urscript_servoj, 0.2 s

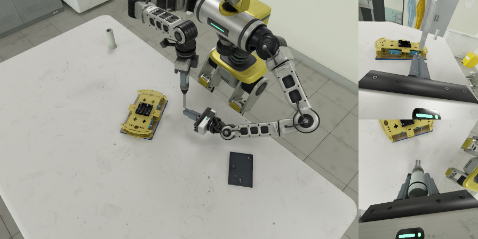R joints 106 1 -81 89 -74 99 -32, 351 77 1049, 0 0 -100, -84 -55 0, 35. L joints 31 64 -75 112 1 29 -136, 349 85 851, 26 -96 -9, -97 -26 0, 2. Torso joints 370. Base. Camera 858 651 1822, -38 -46 -80, -76 65 -1
servoj([1.8461, 0.0160, -1.4171, 1.5613, -1.2935, 1.7259, -0.5607]) # right
rq_move(175) # right
servoj([0.5439, 1.1239, -1.3011, 1.9620, 0.0218, 0.4991, -2.3740]) # left
rq_move(250) # left
set_torso([0.370])
set_base([0.000, 0.000, 0.0000])

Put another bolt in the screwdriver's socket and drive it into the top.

servoj([1.8316, 0.0163, -1.4297, 1.5754, -1.3068, 1.7112, -0.5529]) # right
rq_move(198) # right
servoj([0.5432, 1.1238, -1.3007, 1.9621, 0.0220, 0.4991, -2.3752]) # left
rq_move(245) # left
set_base([0.000, 0.000, -0.0002])
